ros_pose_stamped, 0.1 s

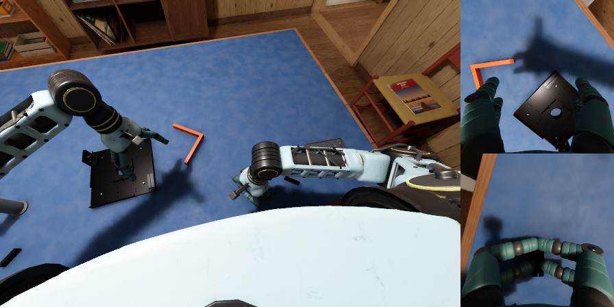R 244 -106 768, -5 11 -99, 90 44 0, 0, tips 19 -5 108, 19 6 108, -19 13 109, -19 -11 109. L 380 174 900, -15 -15 -98, -71 70 0, 112, tips 19 66 131, 19 -66 131, -19 -66 131, -19 66 131. Base. Camera 114 -14 1358, 43 -10 -90, -22 -97 0
right_pose: {position: {x: 0.2442, y: -0.1063, z: 0.7681}, orientation: {x: -0.528, y: -0.847, z: -0.034, w: 0.052}}
right_gripper: {position: 0.0000}
right_thumb: {thumb_x: 0.0186, thumb_y: -0.0048, thumb_z: 0.1076}
right_index: {index_x: 0.0186, index_y: 0.0057, index_z: 0.1078}
right_middle: {middle_x: -0.0186, middle_y: 0.0125, middle_z: 0.1093}
right_ring: {ring_x: -0.0186, ring_y: -0.0109, ring_z: 0.1091}
left_pose: {position: {x: 0.3799, y: 0.1744, z: 0.9005}, orientation: {x: 0.386, y: -0.917, z: 0.040, w: 0.097}}
left_gripper: {position: 0.1117}
left_thumb: {thumb_x: 0.0185, thumb_y: 0.0660, thumb_z: 0.1311}
left_index: {index_x: 0.0186, index_y: -0.0661, index_z: 0.1311}
left_middle: {middle_x: -0.0186, middle_y: -0.0661, middle_z: 0.1310}
left_ring: {ring_x: -0.0186, ring_y: 0.0660, ring_z: 0.1311}
base: {forward: 0.0000, left: 0.0000, turn_left: 0.000}

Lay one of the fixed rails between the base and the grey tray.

right_pose: {position: {x: 0.2541, y: -0.1021, z: 0.7838}, orientation: {x: -0.539, y: -0.840, z: -0.034, w: 0.052}}
right_gripper: {position: 0.0001}
right_thumb: {thumb_x: 0.0186, thumb_y: 0.0010, thumb_z: 0.1036}
right_index: {index_x: 0.0186, index_y: -0.0031, index_z: 0.1009}
right_middle: {middle_x: -0.0186, middle_y: 0.0005, middle_z: 0.1007}
right_ring: {ring_x: -0.0186, ring_y: 0.0009, ring_z: 0.1006}
left_pose: {position: {x: 0.3798, y: 0.1743, z: 0.9005}, orientation: {x: 0.386, y: -0.917, z: 0.040, w: 0.097}}
left_thumb: {thumb_x: 0.0185, thumb_y: 0.0661, thumb_z: 0.1310}
left_ring: {ring_x: -0.0186, ring_y: 0.0661, ring_z: 0.1310}
base: {forward: -0.0001, left: 0.0000, turn_left: 0.000}
